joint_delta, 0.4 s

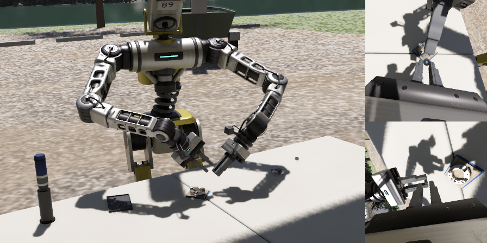R joints 59 27 -80 81 -81 48 37, 474 22 860, 1 71 -71, 0 -71 -71, 18. L joints 61 37 -86 80 -67 47 -69, 472 60 834, -1 -71 -71, -100 1 0, 15. Torso joints 442. Base. Camera 1839 -477 1435, -92 28 -27, 30 95 -3

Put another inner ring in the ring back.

R498486494487494496503500 L500500500500500500500493 B500500500
